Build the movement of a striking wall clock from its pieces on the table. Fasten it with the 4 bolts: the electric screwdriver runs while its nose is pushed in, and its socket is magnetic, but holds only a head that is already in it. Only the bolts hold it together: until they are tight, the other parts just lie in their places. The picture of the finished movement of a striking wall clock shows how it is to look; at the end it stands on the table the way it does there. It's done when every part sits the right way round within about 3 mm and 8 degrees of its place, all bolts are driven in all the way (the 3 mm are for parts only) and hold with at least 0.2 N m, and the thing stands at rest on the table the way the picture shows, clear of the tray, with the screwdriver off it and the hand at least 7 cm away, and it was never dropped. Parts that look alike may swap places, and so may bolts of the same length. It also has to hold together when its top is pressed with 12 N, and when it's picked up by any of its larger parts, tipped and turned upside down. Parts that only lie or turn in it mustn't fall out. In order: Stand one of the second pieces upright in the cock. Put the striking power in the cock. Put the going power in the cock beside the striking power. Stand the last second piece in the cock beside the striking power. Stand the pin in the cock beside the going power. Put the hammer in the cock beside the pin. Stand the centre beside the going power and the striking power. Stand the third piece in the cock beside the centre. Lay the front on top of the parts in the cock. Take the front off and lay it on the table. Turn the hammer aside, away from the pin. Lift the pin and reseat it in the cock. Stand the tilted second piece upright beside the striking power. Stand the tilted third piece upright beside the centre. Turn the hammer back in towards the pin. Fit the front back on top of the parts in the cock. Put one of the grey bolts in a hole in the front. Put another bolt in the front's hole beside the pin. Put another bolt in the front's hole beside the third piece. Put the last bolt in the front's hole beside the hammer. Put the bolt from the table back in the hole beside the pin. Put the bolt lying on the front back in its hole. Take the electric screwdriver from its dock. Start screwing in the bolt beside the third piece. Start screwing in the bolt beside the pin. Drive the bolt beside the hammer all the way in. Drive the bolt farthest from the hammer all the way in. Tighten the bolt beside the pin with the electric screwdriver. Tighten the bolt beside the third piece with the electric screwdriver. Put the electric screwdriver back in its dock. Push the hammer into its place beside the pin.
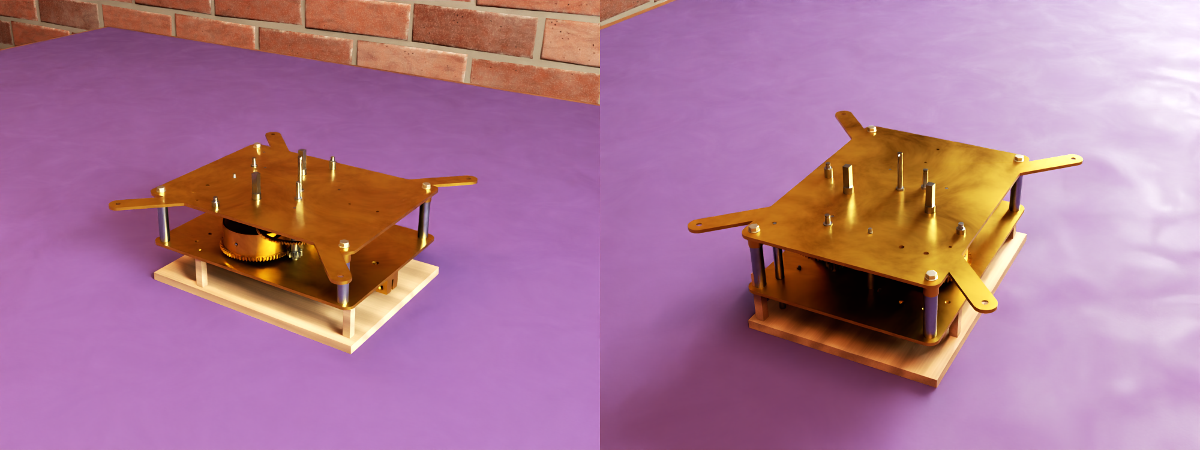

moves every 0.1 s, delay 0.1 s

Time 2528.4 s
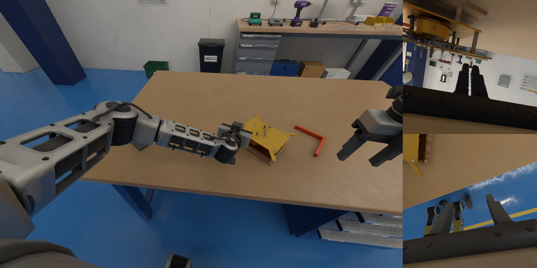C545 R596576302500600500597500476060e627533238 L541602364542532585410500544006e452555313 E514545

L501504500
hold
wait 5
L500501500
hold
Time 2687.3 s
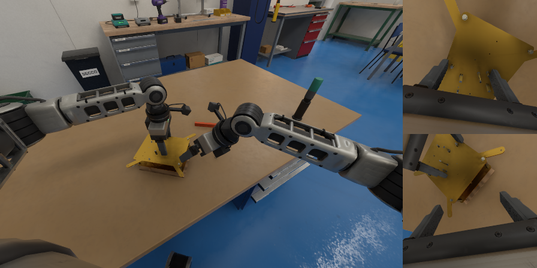C545 R495597325445581521569529566108e588558277 L468605340500600500500500400079e406549302 E514545

hold
hold
hold
L500500500500500500496
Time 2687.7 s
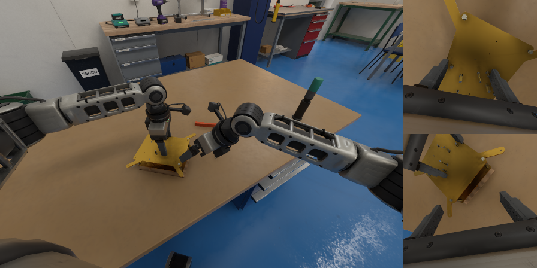C545 R495597325445581521569529566108e588558277 L468605340500600500500500400079e406549302 E514545

hold
L500500500500500500496
hold
L500500500500500500496
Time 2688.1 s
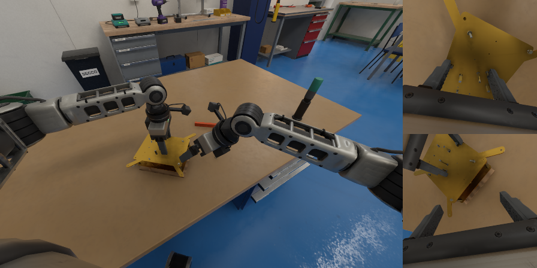C545 R495597325445581521569529566108e588558277 L468605340500600500500500400071e406549302 E514545

hold
hold
hold
hold
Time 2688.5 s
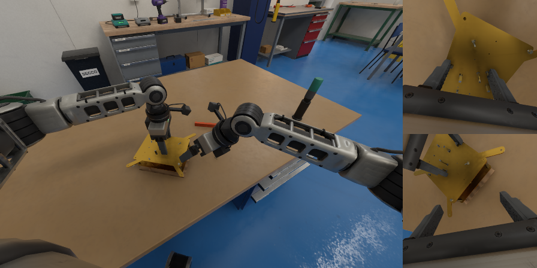C545 R495597325445581521569529566108e588558277 L468605340500600500500500400071e406549302 E514545

hold
hold
hold
hold
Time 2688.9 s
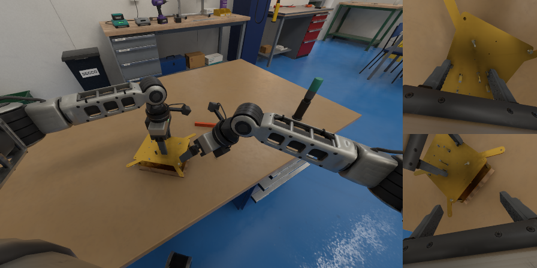C545 R495597325445581521569529566108e588558277 L468605340500600500500500400071e406549302 E514545

hold
L500500500500500500490
hold
hold
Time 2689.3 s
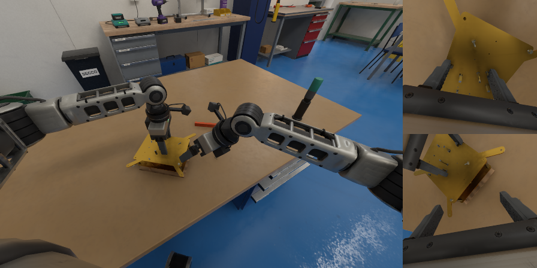C545 R495597325445581521569529566108e588558277 L468605340500600500500500400071e406549302 E514545

hold
hold
hold
hold
hold
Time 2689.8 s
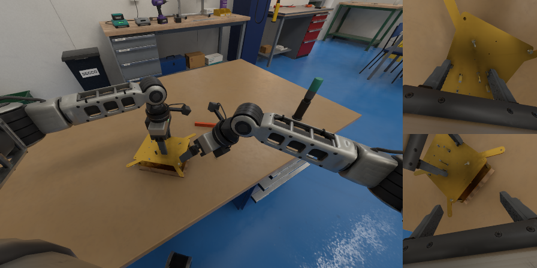C545 R495597325445581521569529566108e588558277 L468605340500600500500500400071e406549302 E514545

hold
hold
hold
hold
hold
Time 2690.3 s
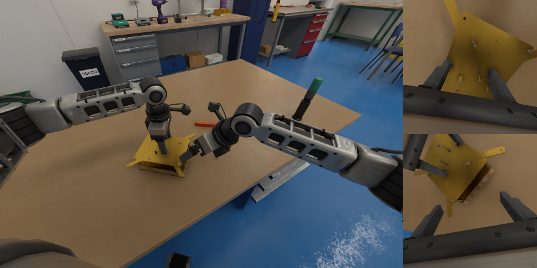C545 R495597325445581521569529566108e588558277 L468605340500600500500500400071e406549302 E514545

hold
hold
hold
hold
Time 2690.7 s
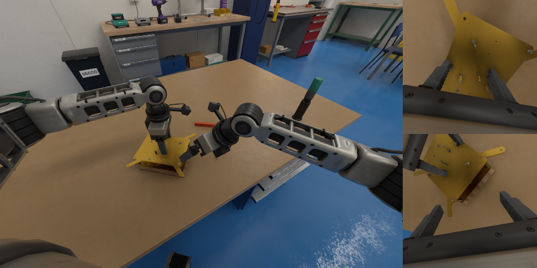C545 R495597325445581521569529566108e588558277 L468605340500600500500500400071e406549302 E514545

hold
hold
hold
hold
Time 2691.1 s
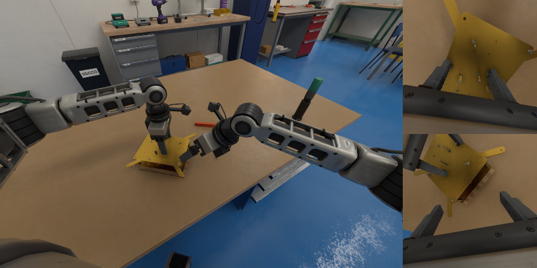C545 R495597325445581521569529566108e588558277 L468605340500600500500500400071e406549302 E514545

hold
hold
hold
hold
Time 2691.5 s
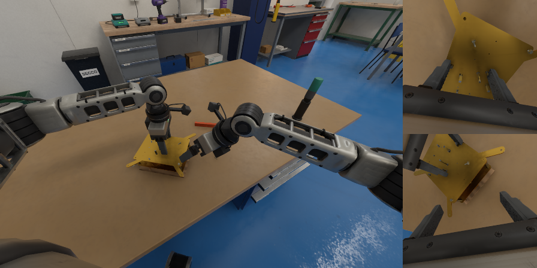C545 R495597325445581521569529566108e588558277 L468605340500600500500500400071e406549302 E514545

hold
hold
hold
hold
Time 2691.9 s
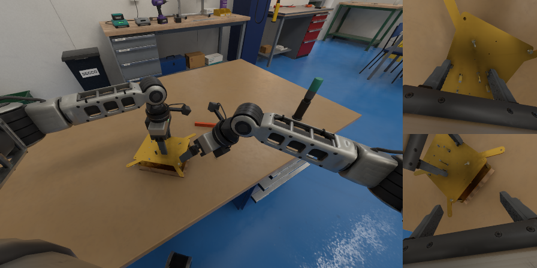C545 R495597325445581521569529566108e588558277 L468605340500600500500500400071e406549302 E514545

hold
hold
hold
hold
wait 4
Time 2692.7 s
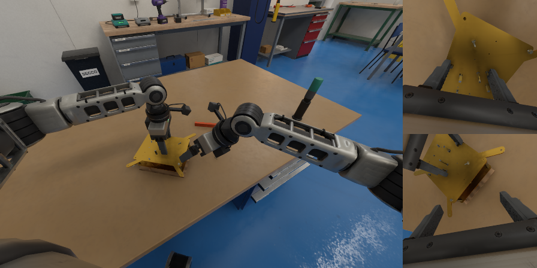C545 R495597325445581521569529566108e588558277 L468605340500600500500500400071e406549302 E514545

hold
hold
hold
hold
hold
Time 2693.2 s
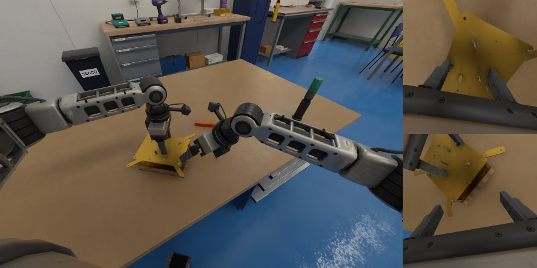C545 R495597325445581521569529566108e588558277 L468605340500600500500500400071e406549302 E514545

hold
hold
hold
hold
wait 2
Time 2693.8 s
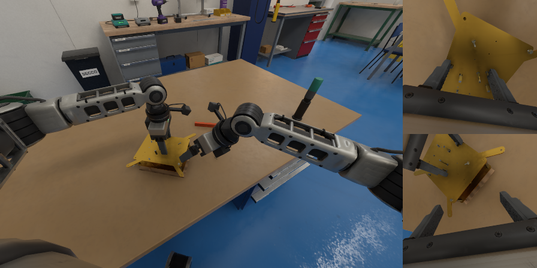C545 R495597325445581521569529566108e588558277 L468605340500600500500500400071e406549302 E514545

hold
hold
hold
hold
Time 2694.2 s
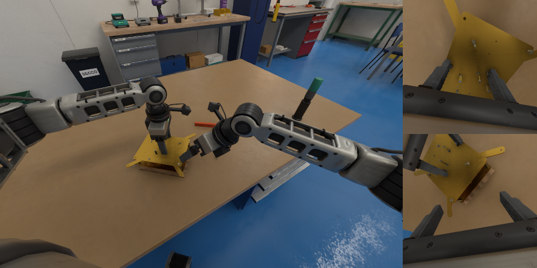C545 R495597325445581521569529566108e588558277 L468605340500600500500500400071e406549302 E514545

hold
hold
hold
hold
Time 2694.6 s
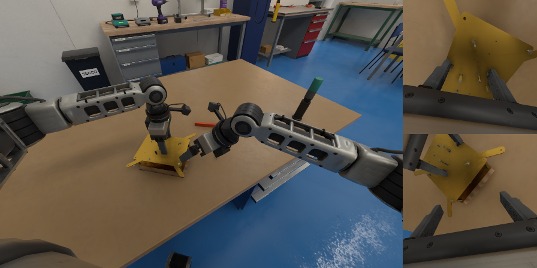C545 R495597325445581521569529566108e588558277 L468605340500600500500500400071e406549302 E514545

hold
hold
hold
hold
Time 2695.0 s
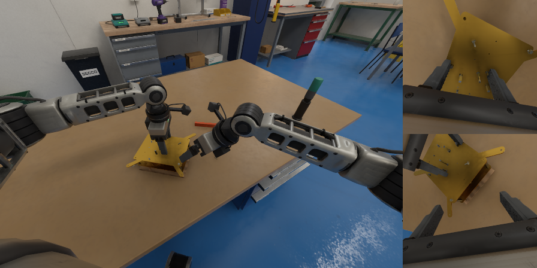C545 R495597325445581521569529566108e588558277 L468605340500600500500500400071e406549302 E514545

hold
hold
hold
hold
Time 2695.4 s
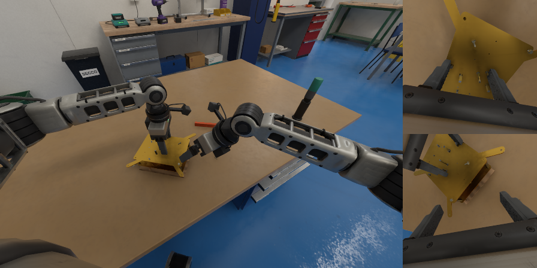C545 R495597325445581521569529566108e588558277 L468605340500600500500500400071e406549302 E514545

hold
hold
hold
hold
hold
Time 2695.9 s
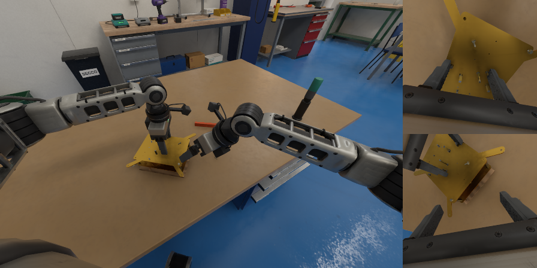C545 R495597325445581521569529566108e588558277 L468605340500600500500500400071e406549302 E514545

hold
hold
hold
hold
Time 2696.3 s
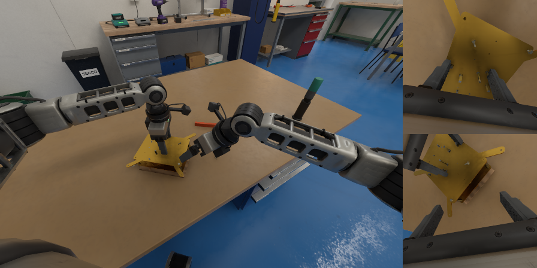C545 R495597325445581521569529566108e588558277 L468605340500600500500500400071e406549302 E514545

hold
hold
hold
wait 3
L501500500
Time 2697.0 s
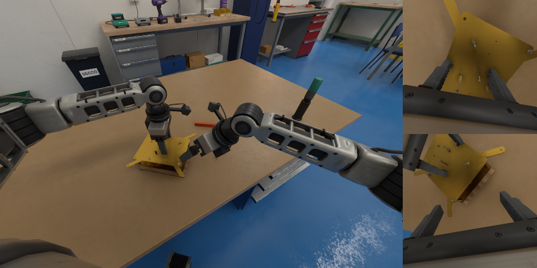C545 R495597325445581521569529566108e588558277 L468605340500600500500500400071e406549302 E514545

hold
hold
hold
L500500501
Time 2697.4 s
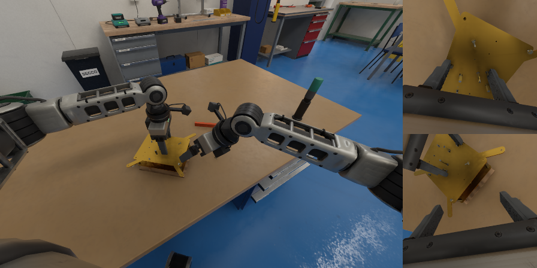C545 R495597325445581521569529566108e588558277 L468605340500600500500500400071e406549302 E514545

L501500501
hold
L501500501
L501500500
